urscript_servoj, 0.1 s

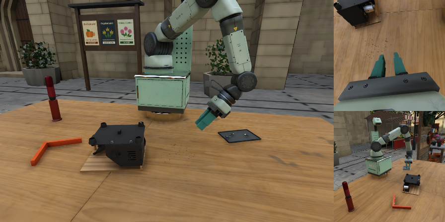R joints -49 58 12 107 -49 60 -4, 282 213 81, 20 -64 -74, -97 -25 -5, 26. Camera 934 229 353, -92 -21 -32, -22 97 0
servoj([-0.8624, 1.0067, 0.2009, 1.8684, -0.8500, 1.0410, -0.0652])
rq_move(184)

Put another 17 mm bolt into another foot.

servoj([-0.8653, 0.9847, 0.2474, 1.9009, -0.8556, 0.8966, -0.0131])
